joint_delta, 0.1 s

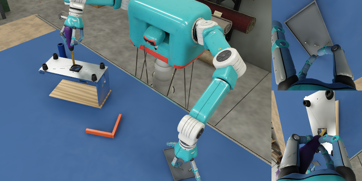R joints 93 50 -53 97 -99 95 95, 540 -144 288, 41 11 -91, -81 51 -30, 23, tips 0 -22 121, 16 0 117, 0 14 118, -20 0 120. L joints 90 70 -114 58 -58 66 162, 535 541 46, -1 0 -100, -97 25 0, 8, tips 0 11 111, 96 0 109, 0 -11 111, -96 0 109. Torso joints 347. Base. Camera 1054 800 910, -53 -53 -66, -71 70 1

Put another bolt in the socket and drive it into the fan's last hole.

R495498496499500499499485t500526483i480489487m497489495r531490477 L499498500497501501499501t500500500i501500500m500500500r499500500 B500500500
